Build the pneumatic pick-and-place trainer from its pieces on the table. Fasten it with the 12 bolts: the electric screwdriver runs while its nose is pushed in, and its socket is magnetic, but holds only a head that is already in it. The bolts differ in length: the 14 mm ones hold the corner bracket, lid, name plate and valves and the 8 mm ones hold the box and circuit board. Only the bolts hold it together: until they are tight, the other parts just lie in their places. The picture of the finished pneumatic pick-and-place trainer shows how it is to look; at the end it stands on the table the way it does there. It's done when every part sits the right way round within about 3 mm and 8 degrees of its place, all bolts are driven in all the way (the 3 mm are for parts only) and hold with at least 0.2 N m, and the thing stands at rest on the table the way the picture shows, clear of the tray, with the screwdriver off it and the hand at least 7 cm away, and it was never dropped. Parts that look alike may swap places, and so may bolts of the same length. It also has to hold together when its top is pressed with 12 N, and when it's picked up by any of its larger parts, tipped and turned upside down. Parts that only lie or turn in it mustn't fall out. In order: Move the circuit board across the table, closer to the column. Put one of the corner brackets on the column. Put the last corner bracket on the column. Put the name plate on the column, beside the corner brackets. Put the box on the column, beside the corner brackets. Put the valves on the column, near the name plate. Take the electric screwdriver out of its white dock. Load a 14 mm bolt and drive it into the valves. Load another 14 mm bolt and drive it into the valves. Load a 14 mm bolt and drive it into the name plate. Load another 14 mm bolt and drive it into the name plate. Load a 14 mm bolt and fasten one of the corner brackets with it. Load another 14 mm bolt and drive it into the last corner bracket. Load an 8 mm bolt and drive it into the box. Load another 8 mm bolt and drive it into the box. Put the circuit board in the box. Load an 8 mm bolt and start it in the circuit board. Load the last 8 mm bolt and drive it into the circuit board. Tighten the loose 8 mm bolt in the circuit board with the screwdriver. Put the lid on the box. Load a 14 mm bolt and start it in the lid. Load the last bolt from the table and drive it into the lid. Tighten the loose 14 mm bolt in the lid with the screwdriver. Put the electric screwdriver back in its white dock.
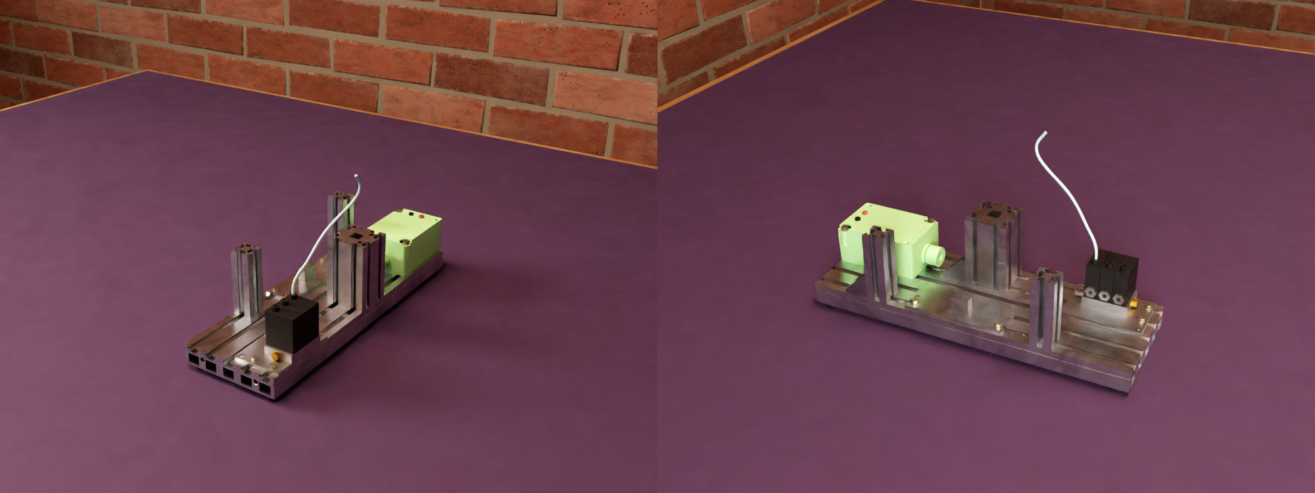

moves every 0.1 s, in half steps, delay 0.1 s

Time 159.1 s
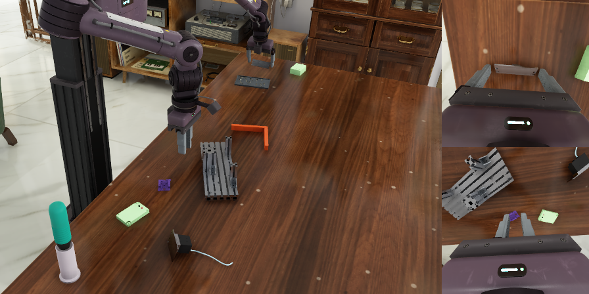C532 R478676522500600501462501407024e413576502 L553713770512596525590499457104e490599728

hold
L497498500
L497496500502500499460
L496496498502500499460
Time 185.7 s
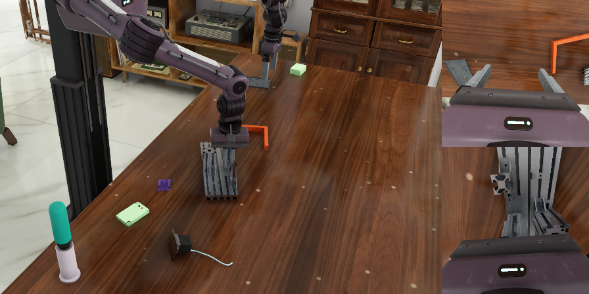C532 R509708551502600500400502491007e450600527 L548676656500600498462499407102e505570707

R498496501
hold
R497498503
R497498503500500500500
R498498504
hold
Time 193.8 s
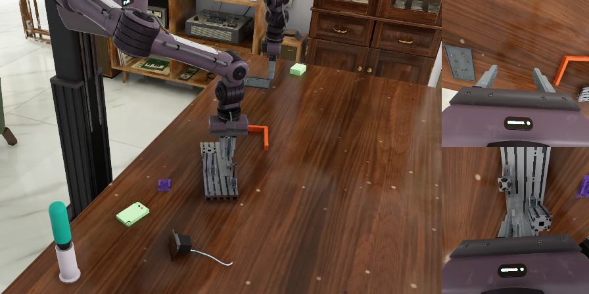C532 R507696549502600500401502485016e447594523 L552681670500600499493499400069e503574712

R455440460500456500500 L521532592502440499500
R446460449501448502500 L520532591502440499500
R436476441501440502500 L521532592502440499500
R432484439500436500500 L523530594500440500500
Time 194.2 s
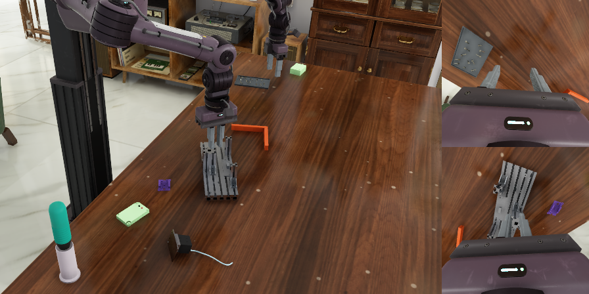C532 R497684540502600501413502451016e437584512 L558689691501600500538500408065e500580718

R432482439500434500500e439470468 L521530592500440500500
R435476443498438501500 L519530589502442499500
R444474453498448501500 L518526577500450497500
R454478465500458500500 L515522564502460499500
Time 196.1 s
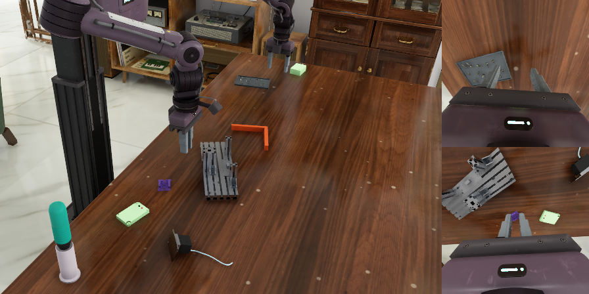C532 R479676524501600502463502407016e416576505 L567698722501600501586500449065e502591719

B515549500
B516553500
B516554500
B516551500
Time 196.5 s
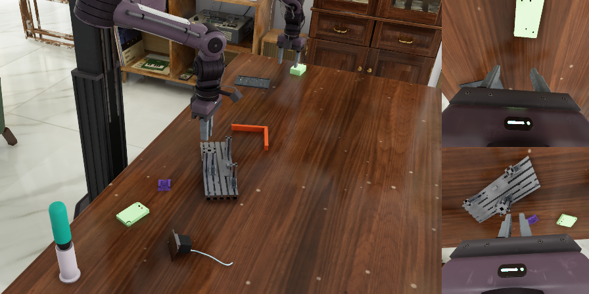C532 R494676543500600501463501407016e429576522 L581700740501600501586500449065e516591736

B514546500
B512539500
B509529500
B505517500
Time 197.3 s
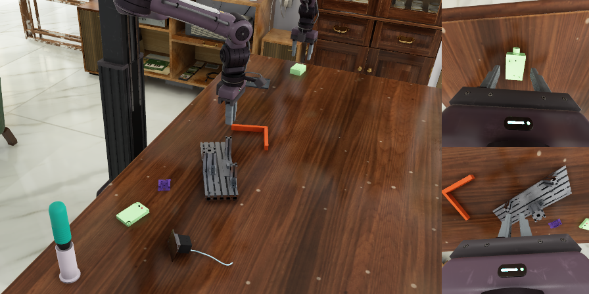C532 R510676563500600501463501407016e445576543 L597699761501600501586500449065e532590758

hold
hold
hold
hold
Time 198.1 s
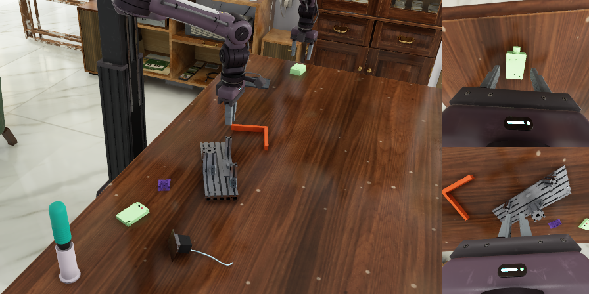C532 R510676563500600501463501407016e445576543 L597699761501600501586500449065e532591757

hold
hold
hold
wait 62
L496504498
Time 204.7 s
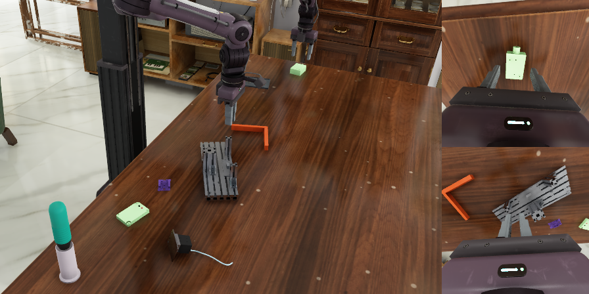C532 R510676563500600501463501407016e445576543 L597699761501600501586500449065e532591757

L496516498
L496530498
L496542498499500498500
L495542497
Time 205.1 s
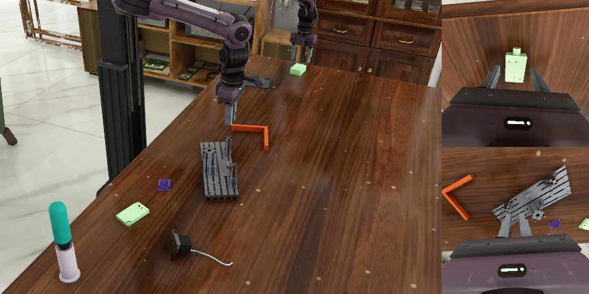C532 R510676563500600501463501407016e445576543 L597705761501600501586500449065e533594755

L495534497
L494522500
L496516501
L497512500
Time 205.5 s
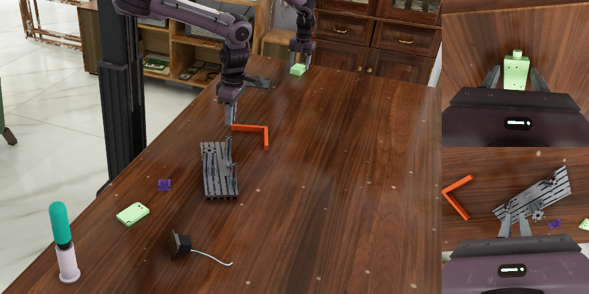C532 R510676563500600501463501407016e445576543 L597712761501600500586499449065e533600751

L496508498
L497502500
L496500498
hold
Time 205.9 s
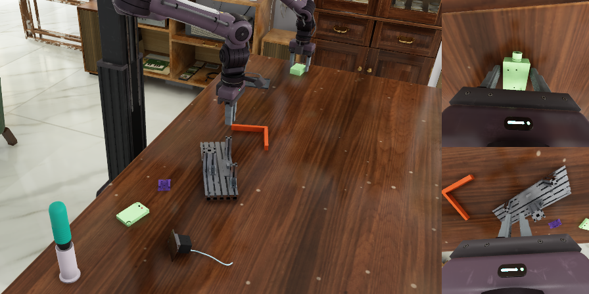C532 R510676563500600501463501407016e445576543 L597714760501600500586499449065e533602749

L494496500499498498460
L497496500499498498460
L497496500500500500460
hold
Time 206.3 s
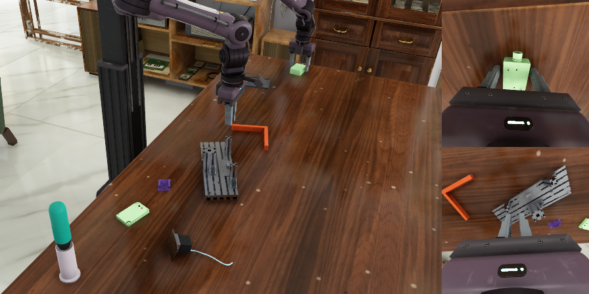C532 R510676563500600501463501407016e445576543 L597714761502600500586498449065e533602749

hold
L496498498502500499460
L494498500502500499490
L494498500500500500490
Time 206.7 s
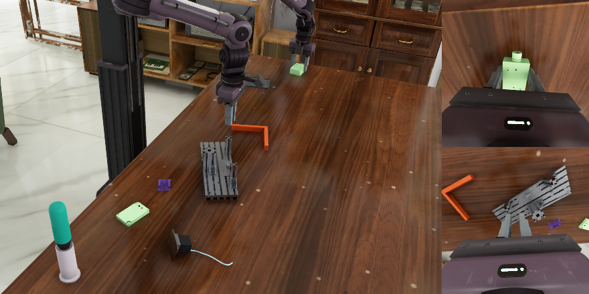C532 R510676563500600501463501407016e445576543 L597714760502600500586499449049e533602749

L496498501500500500490
hold
hold
hold
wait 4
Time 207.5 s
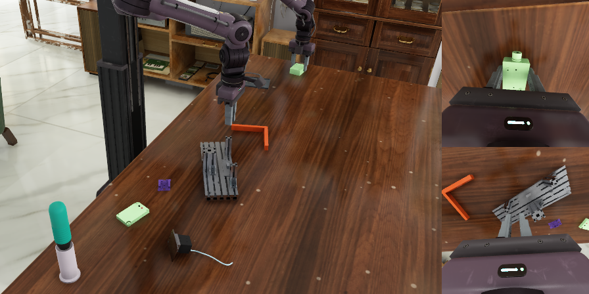C532 R510676563500600501463501407016e445576543 L597714760502600500586499449049e533602749

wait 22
R501498504503498497540 L496492498
R503494513510496497540 L497478497
R511490528522494492540 L496462493498498501500
R519486544534488484540 L491448487494496502500
R530480559544484478539 L483442467488492505500
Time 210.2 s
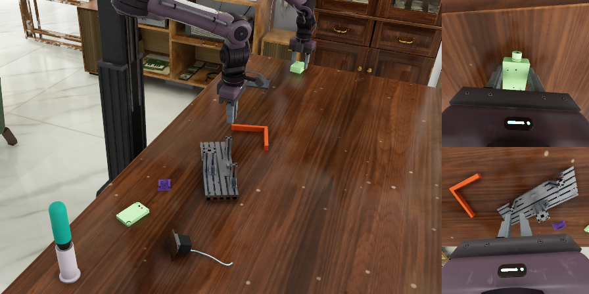C532 R512675566504599510466511407024e443576542 L597710760501600500586499450049e533598752

R536472567553482473500 L469446437481484508500
R540468571555480469500 L459454412475478514500
R540468574555482466500 L454462403472476516500
R538468572557484465500 L452466398469476519500
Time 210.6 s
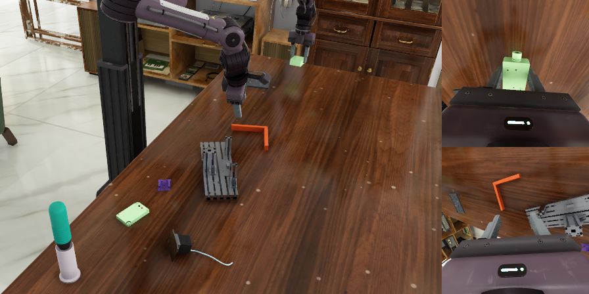C532 R520670581518587547484549414063e437580541 L592699747497599487592498460049e530591761

R537464571557484462500 L451468397470476520500e492496512
R536462569554486459500e507534505 L451466400471476522500
R535462565553490457500 L452462401470476523500
R535460565553492457500 L452462401471476525500
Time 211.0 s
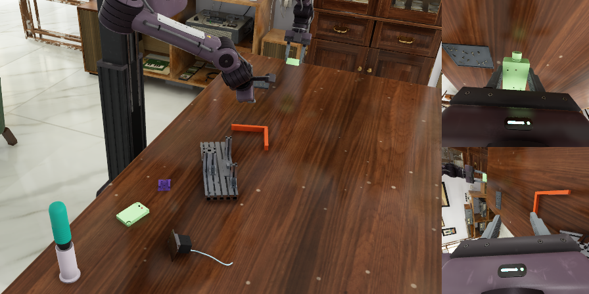C532 R529662597530553579512580442063e436587541 L582691725487592464597505477049e526590766

R533460566551496459500 L451466403472478526500
R532464565545498464500 L451466403472478526500
R528474560533498474500 L454466403474480528500
R521484553520500483500 L455464404472480529500
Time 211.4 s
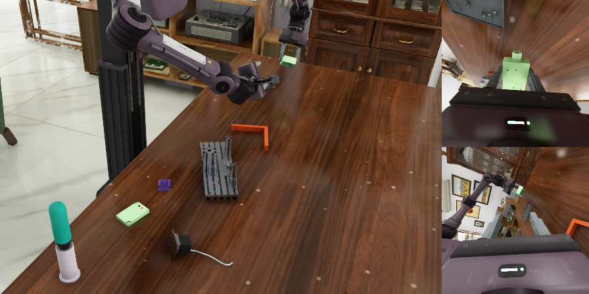C532 R537654611536511593540588475063e440600545 L572683703479579443598520492049e524592769

R513494536 L454466403474482531500
R504498520 L451464405474484531500
R499498508 L451460403475484532500
L453460406475486532500
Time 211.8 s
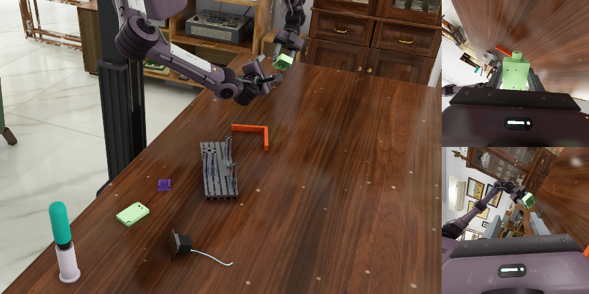C532 R541652620536500593547587482063e444606547 L562676682472560426591541499049e522597769

L453464406475488532500e500532484
L453464406476488534500
L455462404477490535500
L455460404477492535500
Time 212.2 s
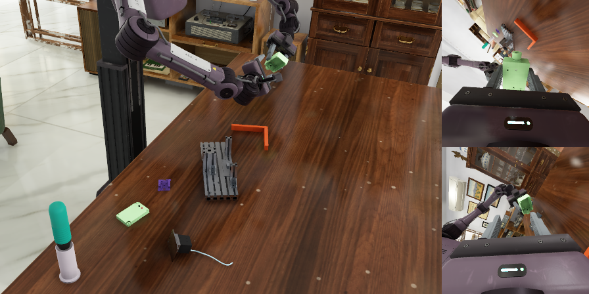C532 R541652620536500593546587482063e444606548 L552667661467538414578563498049e521604767

L458458405477494535500
L460462413478494532500
L465468425482496528500
R498498501 L473474444485498523500
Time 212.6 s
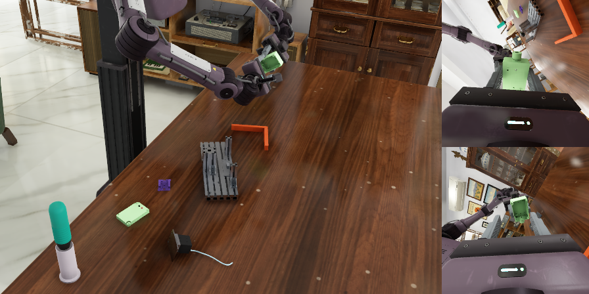C532 R541652620536500593546587482063e444606548 L543659640464513408558580489049e519616760

L481482466490498513500
L490490482494500508500
L493496495
L498498501500500500500
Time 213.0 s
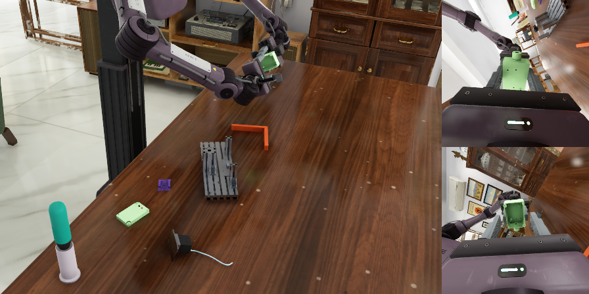C532 R541652620536500593546587482063e444606548 L539655631464501407548586483049e518622755

hold
hold
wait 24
R498498504
R502498514502500499500
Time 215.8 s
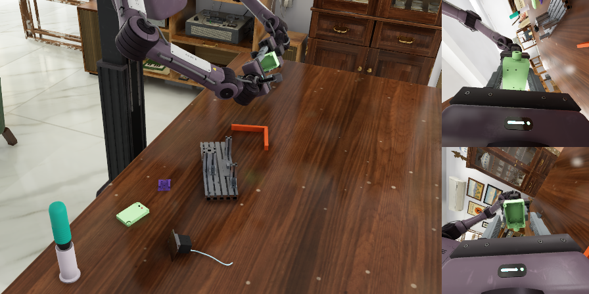C532 R541652620536500593546587482063e444606548 L539655631464501407548586483049e518622755

R508498528
R513498539
R515496545
R513496536
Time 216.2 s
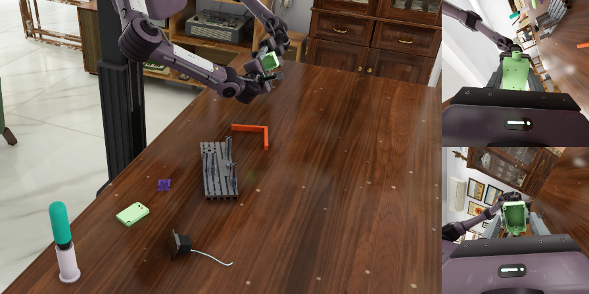C532 R543652625536499593547587483063e447607549 L539655630464501407548586483049e518622755

R508496525
R506498516502500499500
R503500513
R501500507
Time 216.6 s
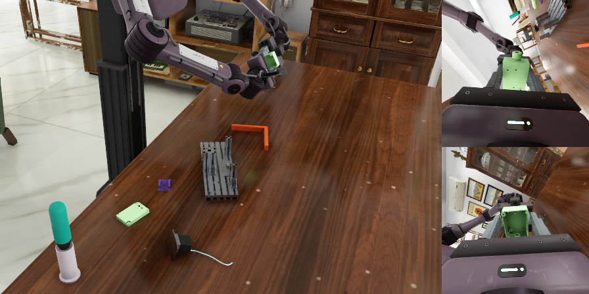C532 R546651631536498593547587483063e450609551 L539655631464501407548586483049e518622755

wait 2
R498498501500500500460
R498498501500500500460
R497498500500500500460
hold
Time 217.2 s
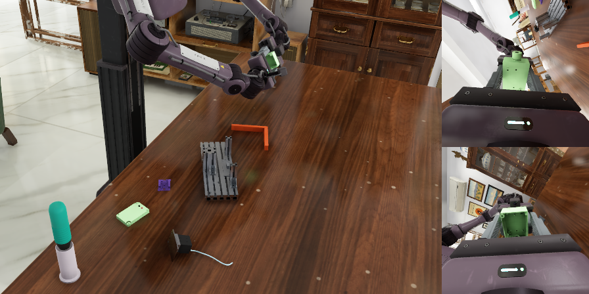C532 R546651632536498593547587484063e450609551 L539655631464501407548586483049e518622755

hold
R498500501500500500460
R498500501500500500490
R498500501500500500490
R497498503500500500490
hold
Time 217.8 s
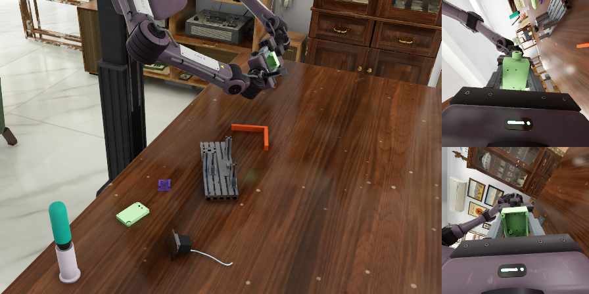C532 R546651632536498593547587484050e450610551 L539655631464501407548586483049e518622755

hold
R498500501 L497498500
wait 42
L497498500500500500514
hold
hold
hold
hold
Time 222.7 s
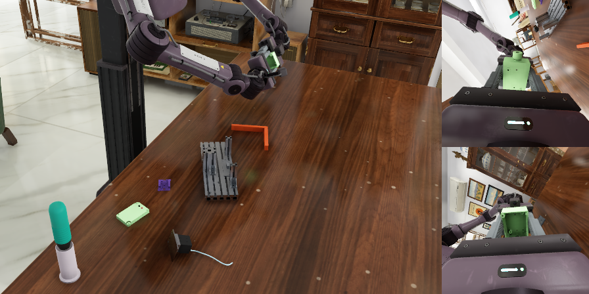C532 R546652632536498593547587484050e450610551 L539655631464501407548586483062e518622755

hold
hold
L501498510
L505498525
L513500546500500494500
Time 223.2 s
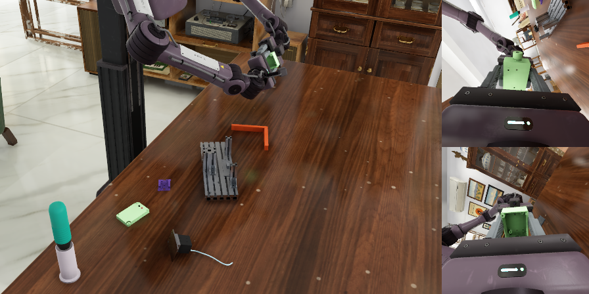C532 R546652632536498593547587484050e450610551 L539654631464501407548586483063e518622755

L520500567501502489500
L519506571504504470500e510452536
R497498500 L510514560507506449500
R494502490497500505500 L503518550509508437500
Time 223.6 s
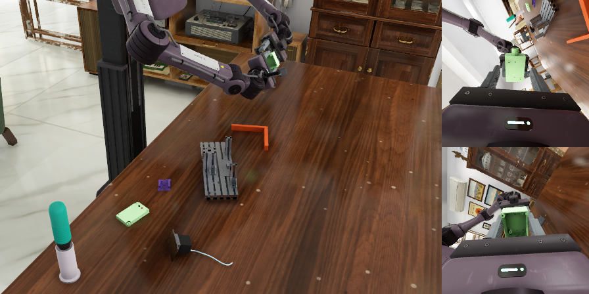C532 R546652632536498593547587484050e450610551 L543655644464507407557580484063e518615763

R488508476493500514500 L500520543512510431500
R478520453488502526500 L497518539514514430500
R468530432484504537500 L496518538514520433500
R462536416481506545500 L496518538515526434500
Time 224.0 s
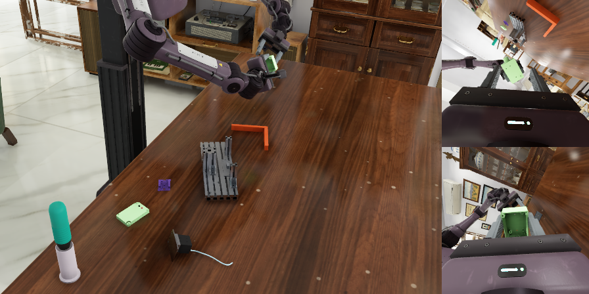C532 R544654627536507593537591479050e448606549 L544660654467533412588544483063e519603770

R460540410479510552500 L497518537513530436500
R459540406476512552500 L498518538515534437500
R458542405476514552500 L500520540516536439500
R459538403476516549500e491458489 L500518540517540443500
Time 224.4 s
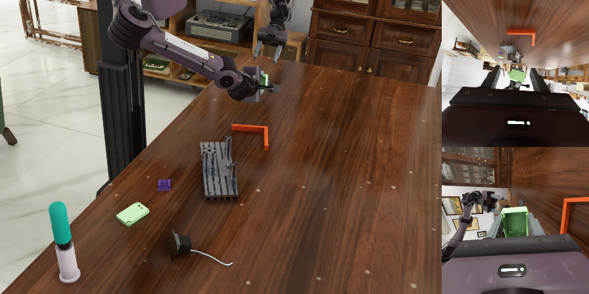C532 R535663607536535587499593463050e440596544 L543664662471558424594500465063e519596772

R458536402475520548500 L500516543520542446500
R459534400474524549500 L498514544520546449500
R458534402474528546500 L494514542521550451500e512480492
R458528399471530543500 L498514541522552455500
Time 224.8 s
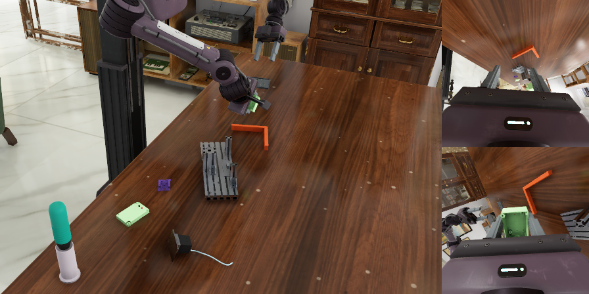C532 R526672585530562573460577451050e436588541 L543668672478578442571471435063e520592773

R457522397471532543500 L501512541523554459500
R457518397470534542500 L500514543523556462500
R457516395469536537500 L501516544525558465500
R458518396468538533500 L501514544528558468500
